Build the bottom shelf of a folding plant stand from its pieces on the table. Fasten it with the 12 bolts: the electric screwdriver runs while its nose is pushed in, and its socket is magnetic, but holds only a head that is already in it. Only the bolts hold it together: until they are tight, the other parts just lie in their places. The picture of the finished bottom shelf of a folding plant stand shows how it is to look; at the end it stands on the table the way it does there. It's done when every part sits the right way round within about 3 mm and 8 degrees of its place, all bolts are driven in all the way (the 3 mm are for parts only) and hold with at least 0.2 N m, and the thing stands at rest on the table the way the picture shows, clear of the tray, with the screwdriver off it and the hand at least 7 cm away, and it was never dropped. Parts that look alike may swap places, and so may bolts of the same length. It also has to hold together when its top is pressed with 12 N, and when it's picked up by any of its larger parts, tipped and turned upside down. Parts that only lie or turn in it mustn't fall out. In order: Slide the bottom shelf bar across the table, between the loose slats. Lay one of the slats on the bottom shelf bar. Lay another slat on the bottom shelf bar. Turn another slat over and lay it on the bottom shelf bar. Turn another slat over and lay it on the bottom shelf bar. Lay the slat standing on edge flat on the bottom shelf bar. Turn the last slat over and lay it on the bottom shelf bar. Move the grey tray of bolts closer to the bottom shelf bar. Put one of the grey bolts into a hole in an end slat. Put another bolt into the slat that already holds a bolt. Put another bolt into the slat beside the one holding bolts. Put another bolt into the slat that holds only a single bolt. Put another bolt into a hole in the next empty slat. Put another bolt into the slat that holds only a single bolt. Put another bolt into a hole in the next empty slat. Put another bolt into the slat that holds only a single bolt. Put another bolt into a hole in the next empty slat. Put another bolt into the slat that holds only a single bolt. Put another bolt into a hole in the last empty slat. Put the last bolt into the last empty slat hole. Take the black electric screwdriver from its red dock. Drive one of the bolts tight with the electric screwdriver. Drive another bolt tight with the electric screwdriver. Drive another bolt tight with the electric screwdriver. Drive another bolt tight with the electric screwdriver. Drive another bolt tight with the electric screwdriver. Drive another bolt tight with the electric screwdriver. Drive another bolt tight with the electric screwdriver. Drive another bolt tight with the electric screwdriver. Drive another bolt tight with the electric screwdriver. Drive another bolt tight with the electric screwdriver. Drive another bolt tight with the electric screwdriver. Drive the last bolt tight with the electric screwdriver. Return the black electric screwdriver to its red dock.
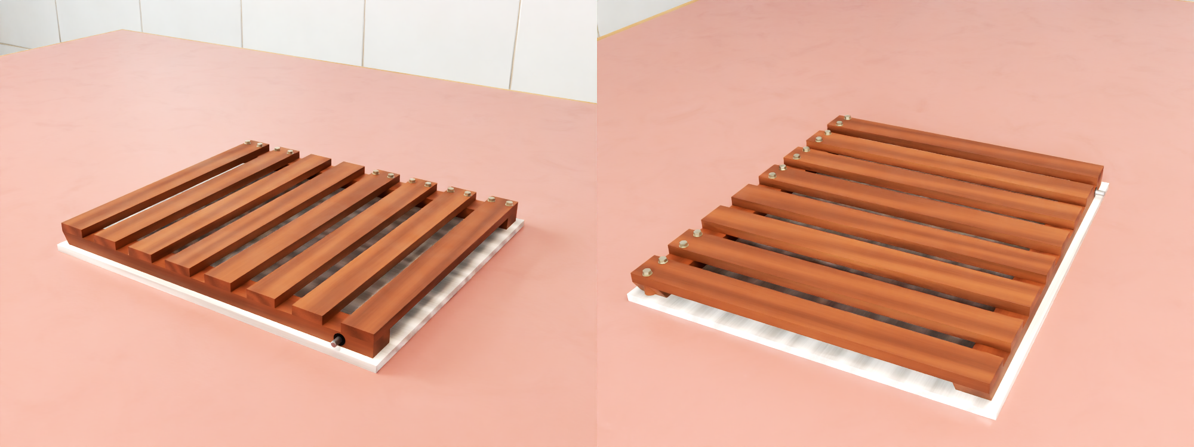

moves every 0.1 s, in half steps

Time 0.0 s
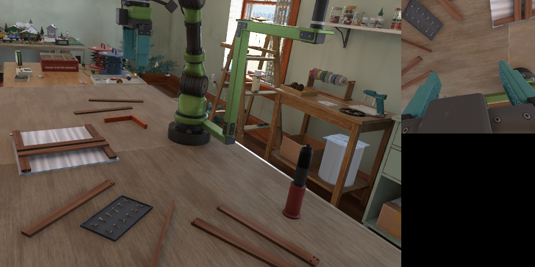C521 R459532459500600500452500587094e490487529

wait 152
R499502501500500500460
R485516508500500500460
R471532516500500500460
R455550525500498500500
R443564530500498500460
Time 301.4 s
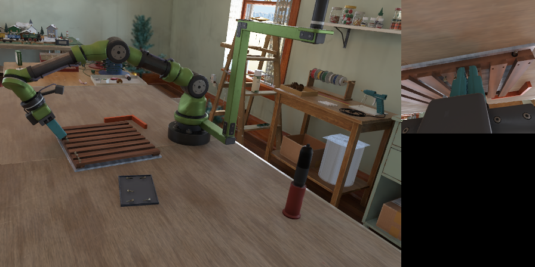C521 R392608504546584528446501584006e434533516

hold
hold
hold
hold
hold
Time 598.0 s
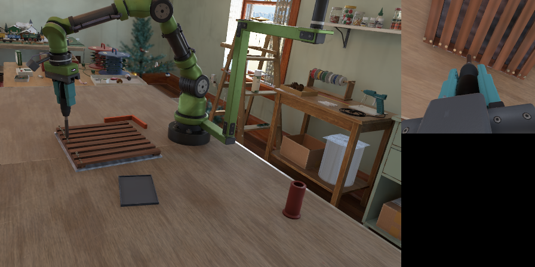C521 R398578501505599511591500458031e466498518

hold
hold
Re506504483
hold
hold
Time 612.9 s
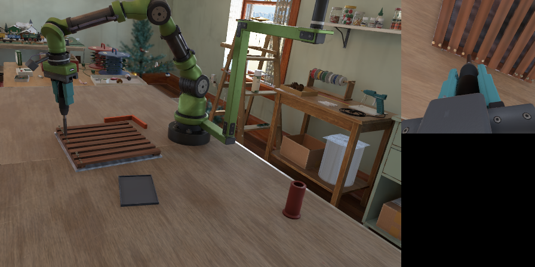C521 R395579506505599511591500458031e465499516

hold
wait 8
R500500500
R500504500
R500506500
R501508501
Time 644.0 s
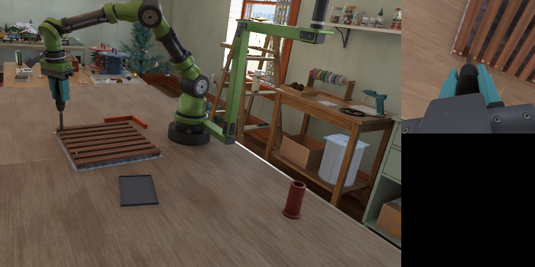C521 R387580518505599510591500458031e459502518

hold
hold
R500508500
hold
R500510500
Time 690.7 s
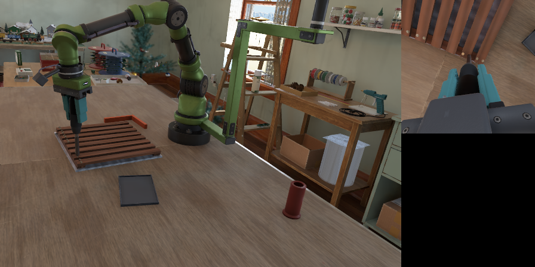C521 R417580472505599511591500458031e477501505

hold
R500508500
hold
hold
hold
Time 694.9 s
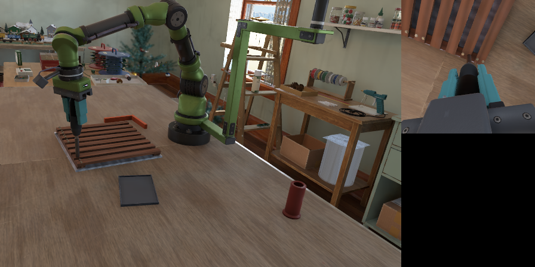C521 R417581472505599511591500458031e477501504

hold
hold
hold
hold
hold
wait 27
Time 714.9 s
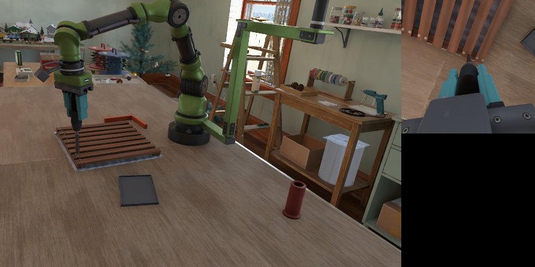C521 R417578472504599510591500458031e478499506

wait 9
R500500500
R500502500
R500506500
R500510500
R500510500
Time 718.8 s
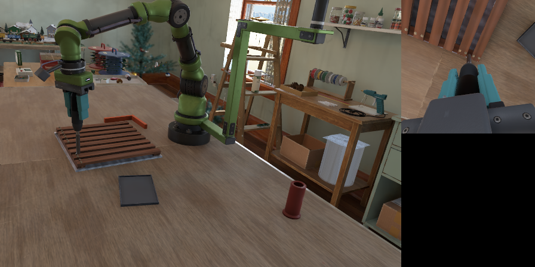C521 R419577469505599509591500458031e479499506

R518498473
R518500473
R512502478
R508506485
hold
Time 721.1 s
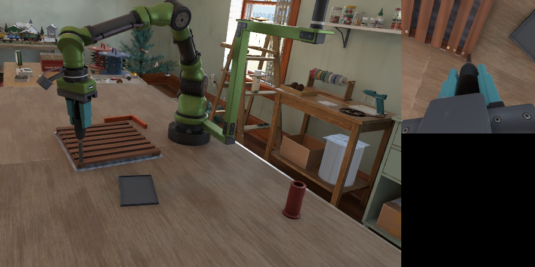C521 R422580464505599509591499458031e480501503

R500510500
R500512500
hold
R500510500
hold
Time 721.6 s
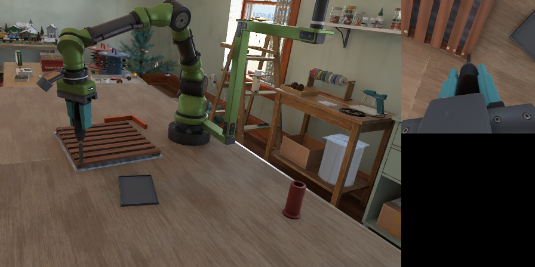C521 R422581464505599509591499459031e480502502

hold
hold
hold
hold
hold
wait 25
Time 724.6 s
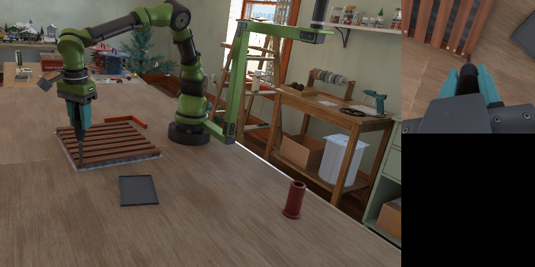C521 R422581464505599509591500458031e480502502

hold
hold
hold
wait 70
R500504500
R501500501500496500500
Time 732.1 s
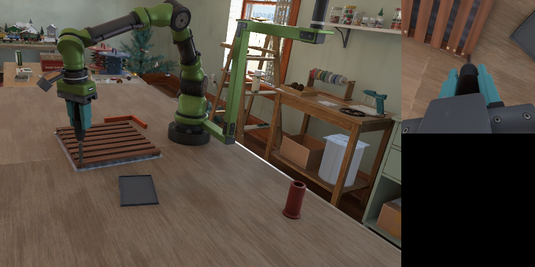C521 R422581464505599509591500458031e480502502

R501496501500494500500
R501490501500496500500
R501486501500498500500
hold
hold
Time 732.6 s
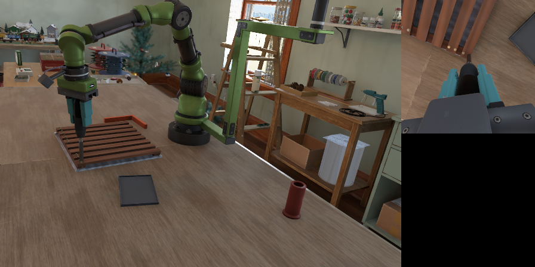C521 R423579464504599509592500461031e480501503

hold
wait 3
R500484500
R500460500
R507438496501492501500
R523424490501478501500
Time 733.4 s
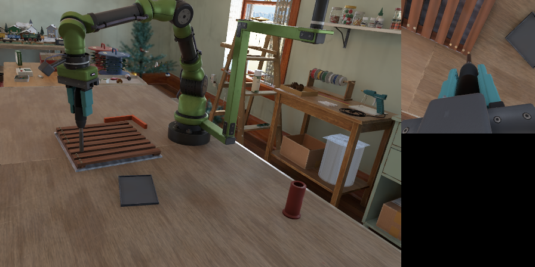C521 R424569463503599510594500466031e481499505

R548432481503456503500
R572456475504432504500
R589482470503418506500
R594494469503414506500e536472543
R595498471501414507500e522474548
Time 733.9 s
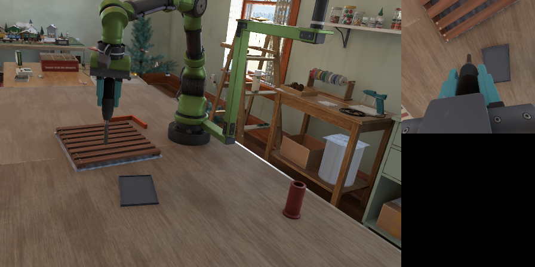C521 R445561457490599510594506533031e491492514

R596498472500412506500
R595498473497412506500e518482543
R592498473497412506500
R590498475497412506500
R590498475497412506500e508490533
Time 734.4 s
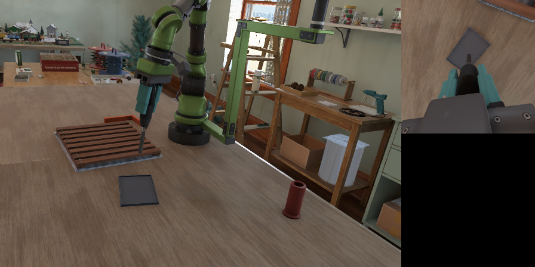C521 R471561450482598495537512592031e496487526

R586498476494412505500
R582498477493412501500
R585498477493410501500
R580498476493410501500
R581498473494410500500
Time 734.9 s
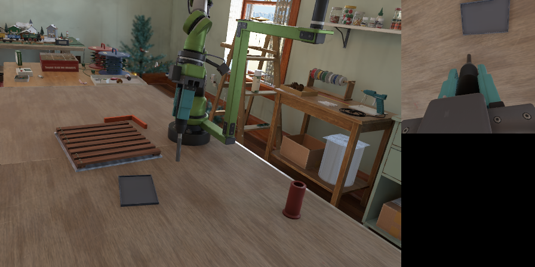C521 R494561444492597476456518588031e498485533

R576498471493412498500
R575498467492412497500
R575498464493410495500
R575500461493410495500
R577500457495410494500
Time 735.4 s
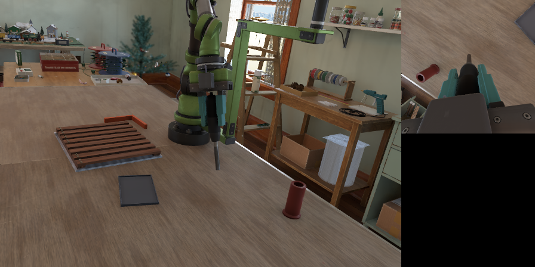C521 R515561435519595474406525524031e497487526

R580500454495410494500
R583500452496410493500
R586500452499412493500
R589500452499414493500
R591500458499422493500
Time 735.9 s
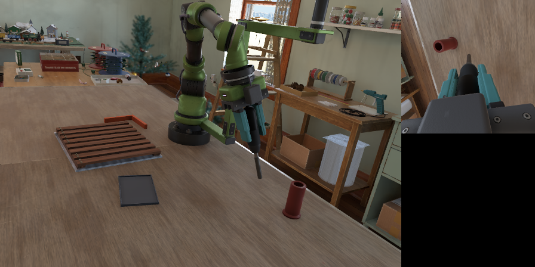C521 R538562422537593498420531448031e495500500

R595500468499432493500e530588405
R590500486497450494500e530574432
R576500504499472496500e524546464
R563498516499486499500e515520487
R547500519
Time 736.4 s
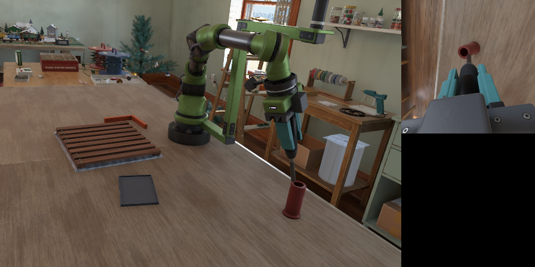C521 R559562422539592511443533425031e502516485

R529498514
R512496508e496500498
hold
hold
R500500500501500499500
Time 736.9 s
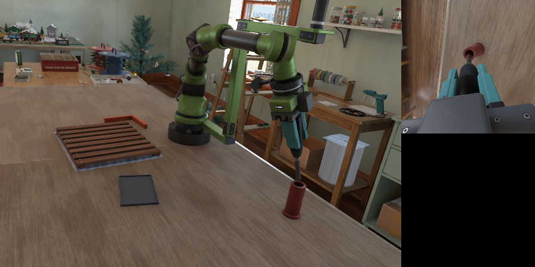C521 R562562424539592511443533425031e502516485

hold
hold
R500502500
R504516502
R508532503
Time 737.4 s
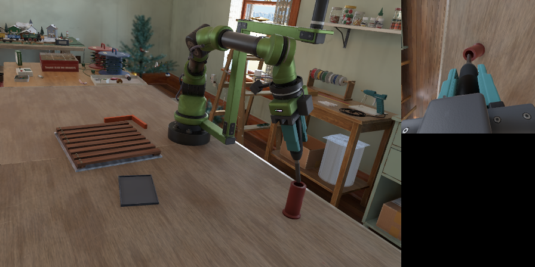C521 R563565424539591511443533425031e502516485

R507536505
R507530505499500501500
R510524505495500507500
R515522508494500511500
R517520509492500515500
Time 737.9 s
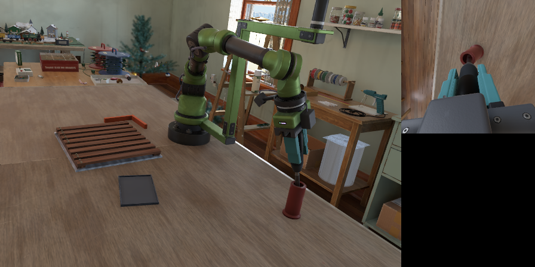C521 R566573425534594508441527424031e502516485

R517520509491500519500
R514522509491500517500
R512524508492500515500
R517524509491500519500
R521524511487498525500
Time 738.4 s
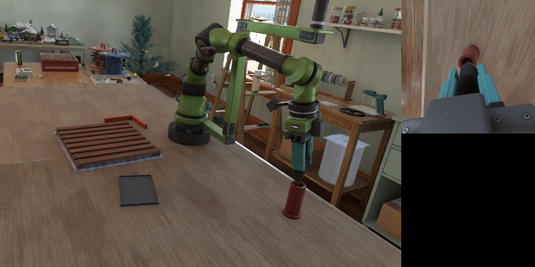C521 R570580428516599499438509422031e508515486

R517524509489500521500
R510520505492500512500
R504512502
hold
hold
hold
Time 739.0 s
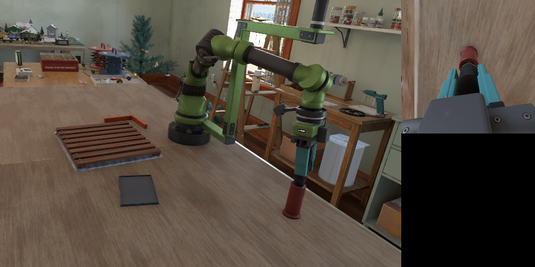C521 R572584429508599494438500422031e509519484

hold
R500500500
R501504499
R500506500
R500506500
hold
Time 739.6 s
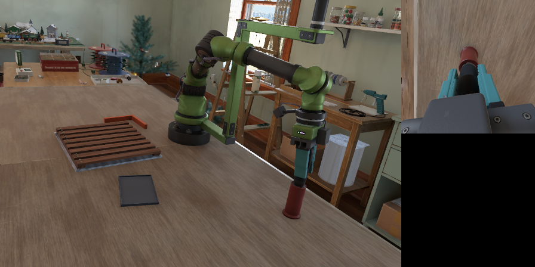C521 R572585429508599494438500422031e509520483

R500502500
hold
hold
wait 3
Re493510493
hold
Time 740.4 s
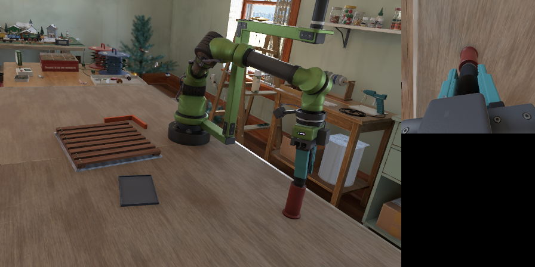C521 R572585429508599494438500422031e508521482

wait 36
R500500500500500500519
hold
hold
hold
hold
hold
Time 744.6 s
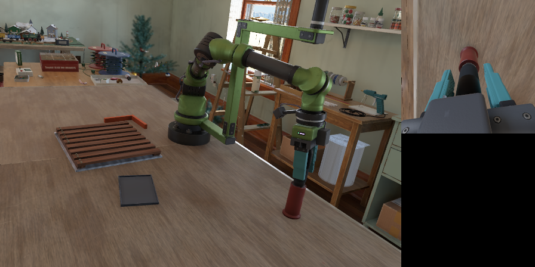C521 R572585429508599494438500422050e508521482

hold
R487496509
R471490524e460480509
R457482536
R450480543
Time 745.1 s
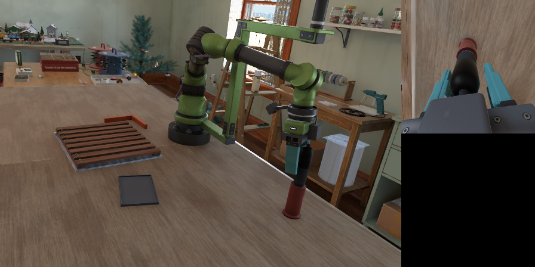C521 R566583433508599494438500422050e501517484

R454482539
R465486529
R479490519
hold
R499500501
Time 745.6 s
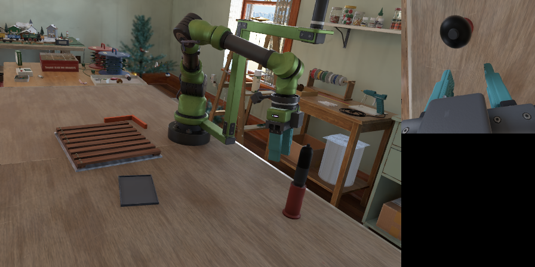C521 R558580440508599494438500422050e492511490

hold
hold
hold
hold
hold
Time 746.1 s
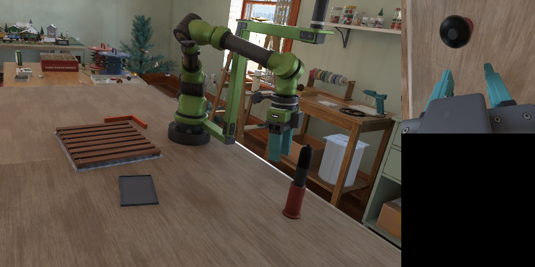C521 R558580440508599494438500422050e492511490

hold
hold
hold
hold
hold
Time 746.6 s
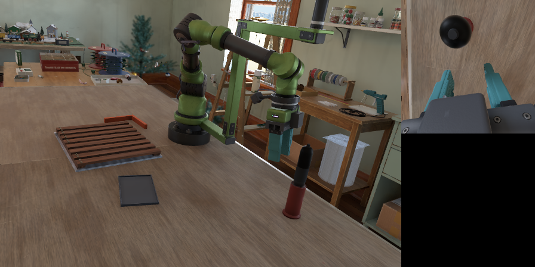C521 R558580440508599494438500422050e492511490

done
